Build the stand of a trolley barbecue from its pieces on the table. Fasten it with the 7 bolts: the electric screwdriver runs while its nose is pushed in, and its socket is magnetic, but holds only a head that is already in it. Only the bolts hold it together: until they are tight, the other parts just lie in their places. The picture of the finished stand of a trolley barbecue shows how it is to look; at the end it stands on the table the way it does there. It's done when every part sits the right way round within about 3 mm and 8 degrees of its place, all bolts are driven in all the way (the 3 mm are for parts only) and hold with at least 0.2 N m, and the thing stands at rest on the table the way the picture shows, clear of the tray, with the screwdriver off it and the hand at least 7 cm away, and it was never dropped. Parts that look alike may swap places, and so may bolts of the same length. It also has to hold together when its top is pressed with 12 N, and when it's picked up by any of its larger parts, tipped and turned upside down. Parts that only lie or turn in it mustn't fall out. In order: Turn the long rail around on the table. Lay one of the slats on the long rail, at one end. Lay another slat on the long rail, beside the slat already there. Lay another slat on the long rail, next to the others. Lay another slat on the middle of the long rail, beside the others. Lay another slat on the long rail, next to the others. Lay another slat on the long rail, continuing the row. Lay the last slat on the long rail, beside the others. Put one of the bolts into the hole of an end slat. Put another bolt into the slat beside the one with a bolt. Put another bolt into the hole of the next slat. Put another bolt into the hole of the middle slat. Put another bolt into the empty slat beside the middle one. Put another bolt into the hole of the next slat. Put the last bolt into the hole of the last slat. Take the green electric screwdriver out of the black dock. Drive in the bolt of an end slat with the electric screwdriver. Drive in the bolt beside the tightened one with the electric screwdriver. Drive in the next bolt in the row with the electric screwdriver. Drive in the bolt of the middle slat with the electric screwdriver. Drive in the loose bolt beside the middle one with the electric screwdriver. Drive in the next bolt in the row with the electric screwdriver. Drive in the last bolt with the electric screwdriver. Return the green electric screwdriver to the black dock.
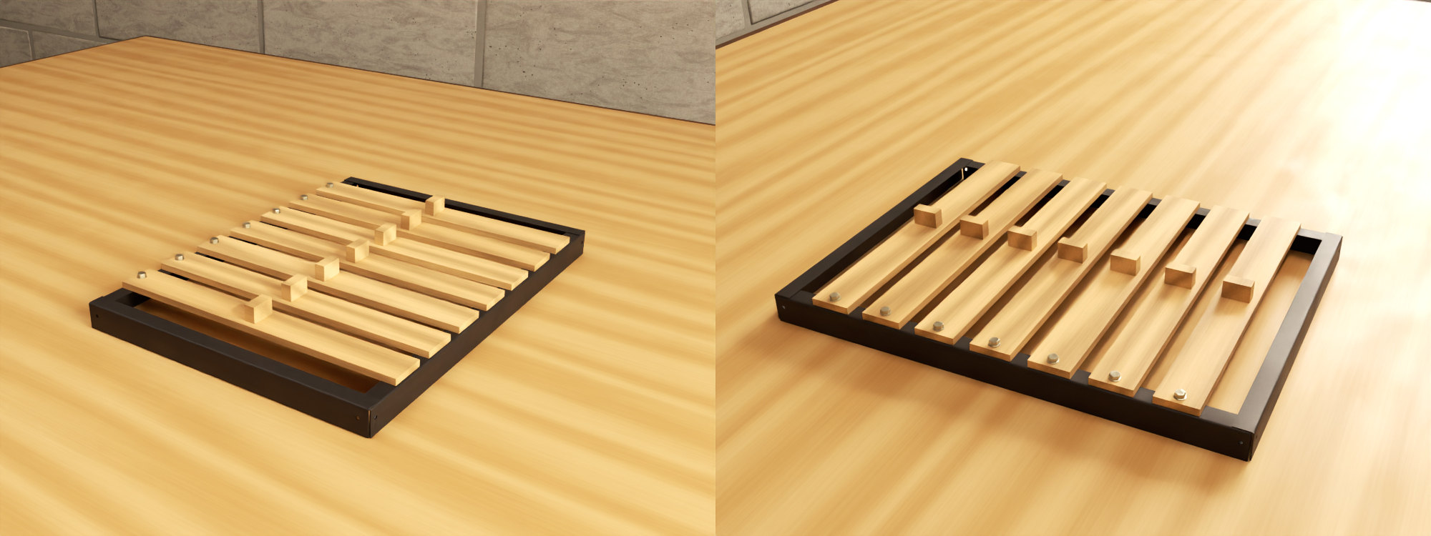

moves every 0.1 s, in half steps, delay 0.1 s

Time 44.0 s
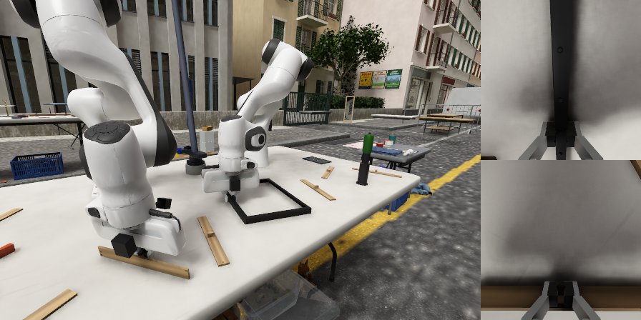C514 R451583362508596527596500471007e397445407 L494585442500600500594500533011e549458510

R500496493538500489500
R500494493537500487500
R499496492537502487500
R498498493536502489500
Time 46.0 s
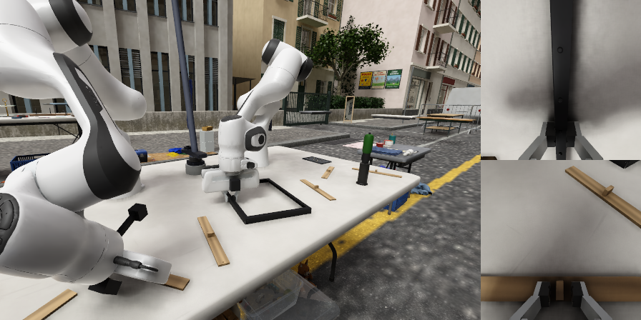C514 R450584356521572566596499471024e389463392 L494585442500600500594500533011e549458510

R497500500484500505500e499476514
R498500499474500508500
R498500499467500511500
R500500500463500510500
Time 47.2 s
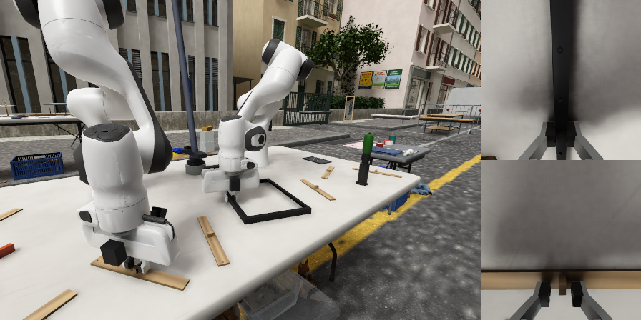C514 R449584355502600505595499470024e403444409 L494585442500600500594500533011e549458510

R502498501489500504500
hold
hold
hold
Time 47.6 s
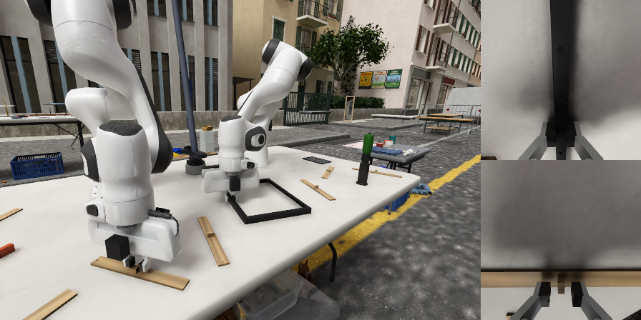C514 R449584355500600500596500470024e406444410 L494585442500600500594500533011e549458510

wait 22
R500504500
R501508498500500500476
R501508498
hold
R500500500
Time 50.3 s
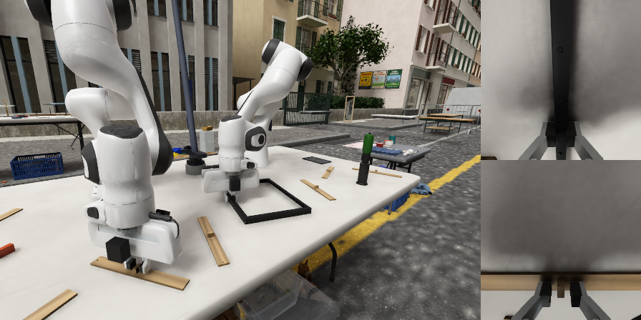C514 R449585355500600500596500470014e406444410 L494585442500600500594500533011e549458510

hold
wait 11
L500510500502500501525
hold
hold
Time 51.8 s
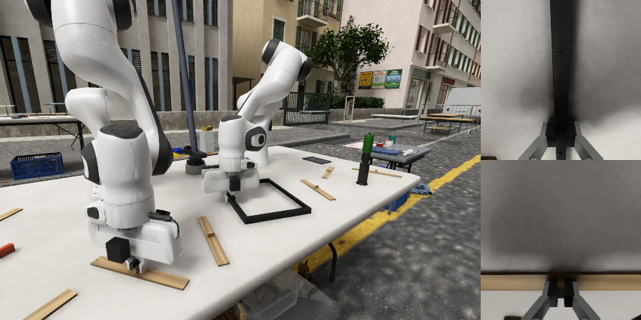C514 R449585355500600500596500470007e406444410 L494585442500600500594500533011e549458510

L502510501501500498500
hold
hold
R500492500 L506502505
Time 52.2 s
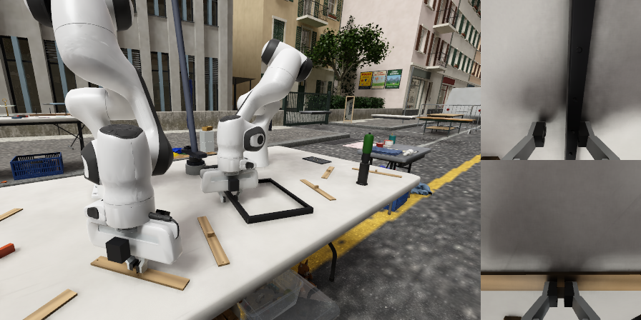C514 R449585355500600500596500470007e406444410 L493585442500600500594500533035e549458510

R497474500 L506484505
R500450503500496500500 L506456505
R504430511500490500500 L510422503500496500500
R515424526500476500500 L528416509500488500494
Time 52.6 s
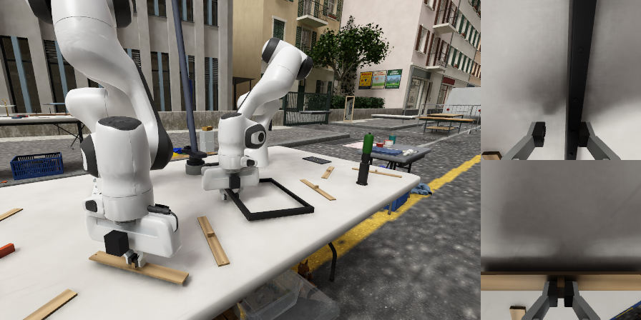C514 R449578355501600500596499472007e403439416 L495580443500600500594500533036e550452515

R525442551500456500500 L561434522502472501500
R537466572502438501500 L589460538502458501500e520450567
R541484580502432501500 L601476542502450501500
R541490580500432500500 L602484543503450500500
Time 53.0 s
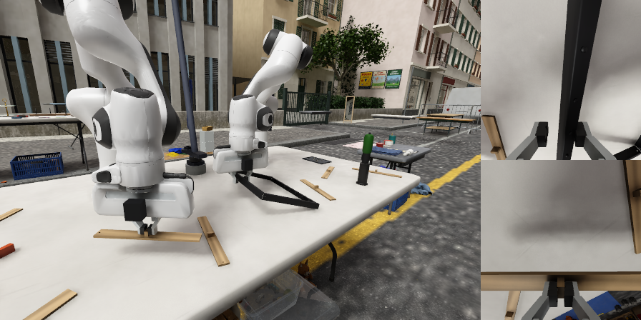C514 R455567366500600500600500507007e402432426 L508567448500600500585500553030e553441528

R539494581500432500500 L604488542503450500500
R539494581500430500500 L604492542501450498500
R539494581502430501500 L601498542501450498500
R541492580500432500500 L598504545501450498500
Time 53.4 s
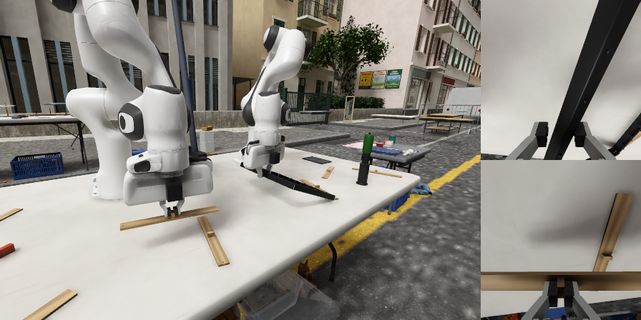C514 R463566383500600500583500556007e403430432 L530565457500600500560500580030e553434539

R538492580500432500500 L603510549500450500500
R538494580500432500500e503494520 L607514547500450500500
R538498580502432501500 L608516545502450501500
R539500581503432500500 L608518542503450500500
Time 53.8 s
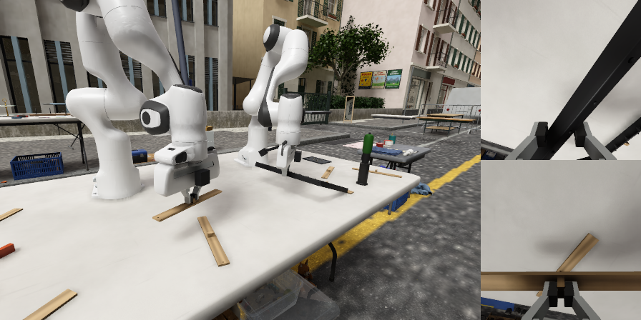C514 R472565400500600499546501589007e405428437 L551567466500600500528500596030e555432545

R540500584503432500500 L605522543501450498500
R540498584500432500500 L599524541501452498500
R539500581500432500500 L594524542501454498500
R496500489500508500500 L498500499500500500503
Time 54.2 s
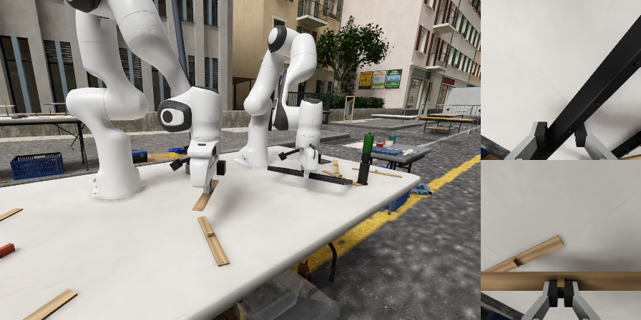C514 R480564417499600499496501600007e407428440 L567571472499600500501500600031e558433547

hold
hold
L497498498500502500497
R500498497
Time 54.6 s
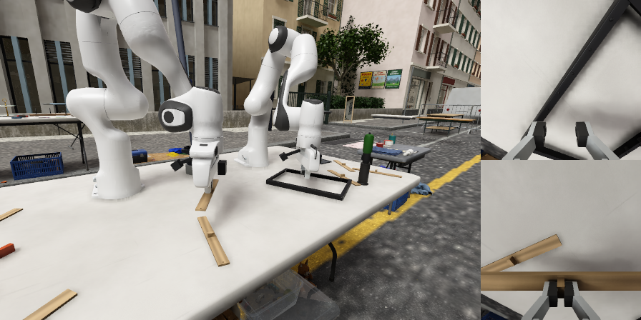C514 R479565414500600500506500600007e406428440 L567571472498600500500500600034e559433547

hold
R500500500
hold
hold
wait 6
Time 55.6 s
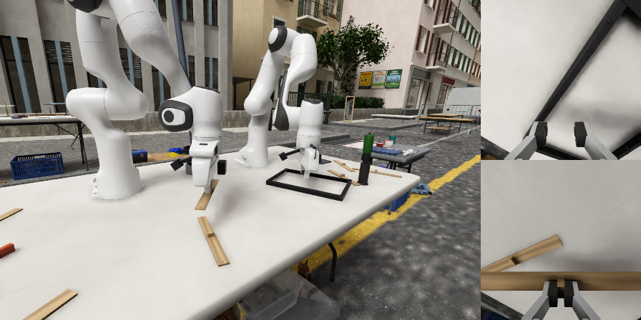C514 R478565414499600500506500600007e406428439 L567571472498600500501500600031e558433547

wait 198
L500500500500500500511
R497500498500496500500 L500502500500504500500
R490500493500490500500 L498504499501510498500
R482500484500482500500 L497508498501518498500
R475500477500474500500 L495510496498528499500
R469500472500468500500 L495514496498534499500
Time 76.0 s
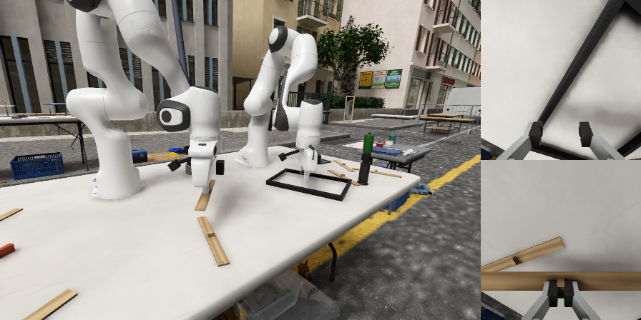C514 R476565412500600500496500600007e405427440 L566572471499600500511500599042e560435546

R466500472500464500500 L495516496500536500500
R466500472500464500500 L494518495501536498500
R467500471500464500500 L494518495501536498500
R467500471500464500500 L492516494498534499500
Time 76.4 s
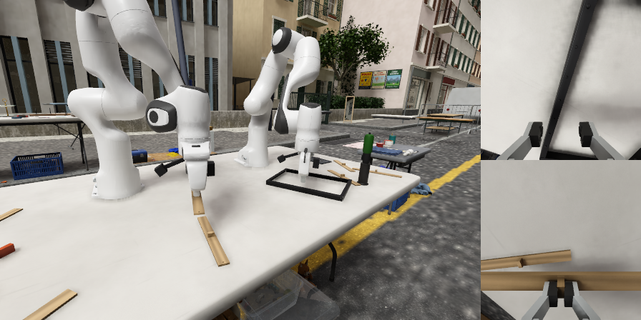C514 R469565406500600500470500595007e403427441 L565575471500600500537500593042e563437543

R467500471500464500500 L492518497500530500500
R469502472500468500500 L494526498500522500500
R473502475500472500500 L498536499
R481500481499478502500 L501536498
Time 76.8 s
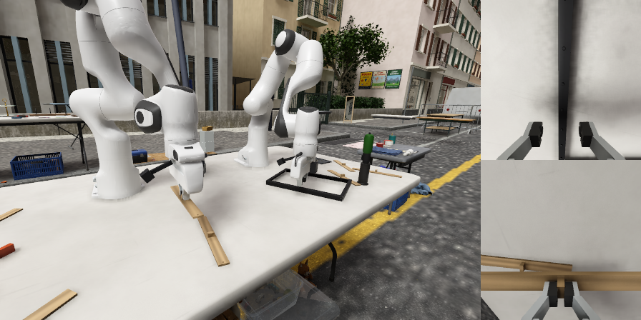C514 R462565400500600500447500585007e400426440 L564580470500600500554500584042e567441540

R490500490499486502500 L500530500
R496500495 L498518499
R498500499500498500500
hold
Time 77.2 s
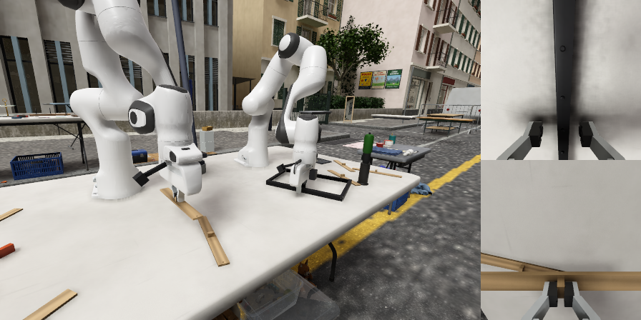C514 R460565398500600500439500580007e400426440 L564585470500600500554500584042e569444537

L502500501500500500460
L500500500500500500460
L500500500500500500460
hold
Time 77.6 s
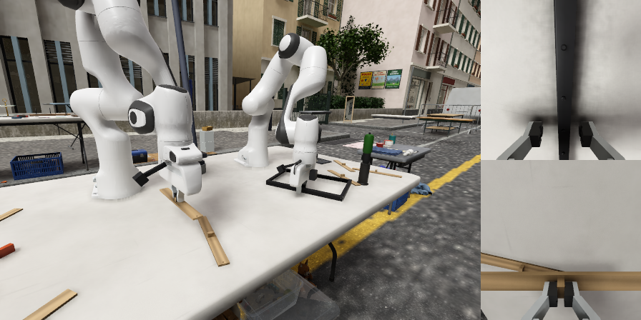C514 R460565398500600500439500579007e400426440 L564585470500600500554500584034e569444537

L500500500500500500473
hold
hold
hold
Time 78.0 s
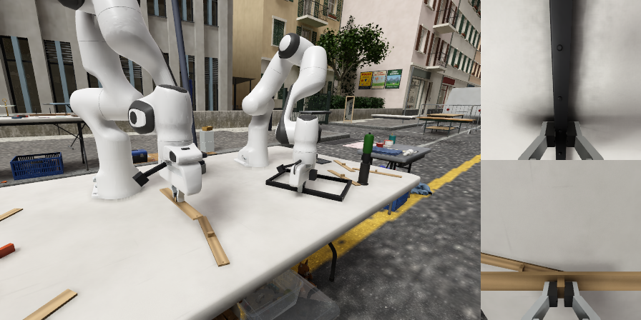C514 R460565398500600500439500579007e400426440 L564585470500600500554500584012e569444537

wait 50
L500496500
L499480502501502498500
L492468497501504498500
L465468487501510498500
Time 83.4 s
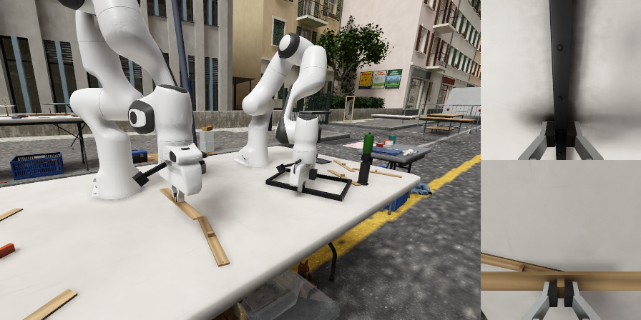C514 R460565398500600500439500579007e400426440 L564584470500600500554500584012e568443538

L437482478503516500500
L418492469501522498500
R500500500 L416496465501524498500
L415498464503524500500
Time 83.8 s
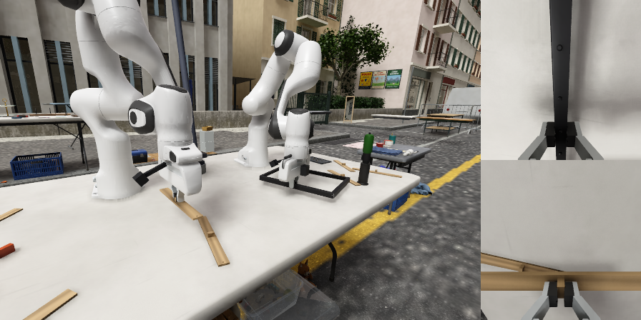C514 R460565398500600500439500579007e400426440 L550580465500600500565500576012e563441535

L417498464503522500500
L416498465501522498500
L415498467498524499500
L415498470500524500500
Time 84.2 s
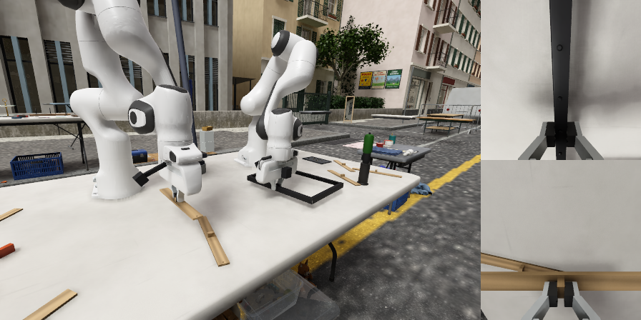C514 R460565398500600500439500579007e400426440 L535580458501600501575499566012e560443530

L417498468500524500500
L419500468501524498500
L419502468500524500500
L418500467500524500500
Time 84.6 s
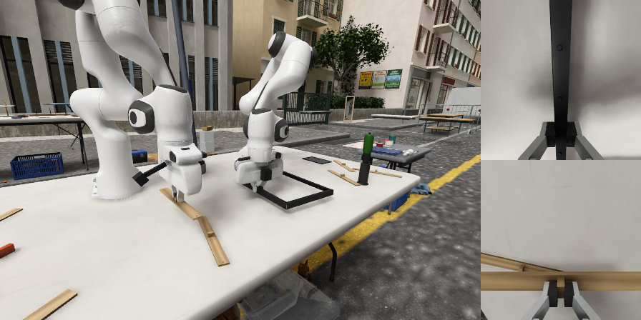C514 R460565398500600500439500579007e400426440 L517580452500600501586499551012e557447523

L417500468500524500500
L417500471498522499500
L424504479498520499500
L450514488498514499500
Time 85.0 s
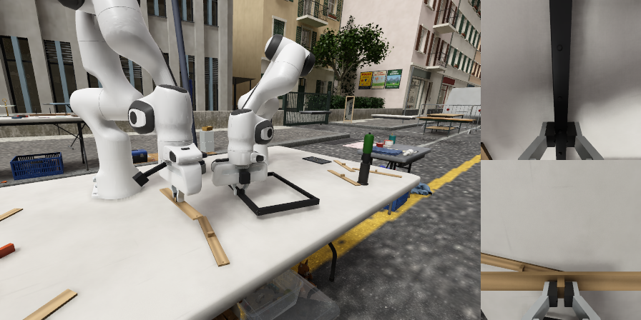C514 R460565398500600500439500579007e400426440 L498581445500600501594500534012e551454514

L479524495
L497520498
L501510498501500498500
L502502501
